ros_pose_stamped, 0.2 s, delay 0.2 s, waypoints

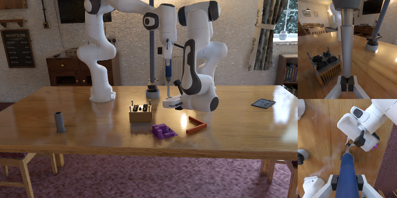R 397 128 328, -1 0 -100, 100 0 -1, 32. L 400 135 126, -64 -76 -14, -77 64 0, 3. Camera 1678 177 585, -93 -12 -34, -11 99 -4
right_pose: {position: {x: 0.3969, y: 0.1282, z: 0.3280}, orientation: {x: -0.707, y: -0.708, z: 0.005, w: 0.004}}
right_gripper: {position: 0.0320}
left_pose: {position: {x: 0.4004, y: 0.1353, z: 0.1261}, orientation: {x: 0.319, y: -0.684, z: 0.276, w: 0.595}}
left_gripper: {position: 0.0029}

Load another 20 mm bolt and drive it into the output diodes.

right_pose: {position: {x: 0.3971, y: 0.1289, z: 0.3244}, orientation: {x: -0.705, y: -0.709, z: -0.001, w: 0.000}}
right_gripper: {position: 0.0000}
left_pose: {position: {x: 0.4005, y: 0.1351, z: 0.1282}, orientation: {x: 0.318, y: -0.683, z: 0.277, w: 0.596}}
left_gripper: {position: 0.0000}
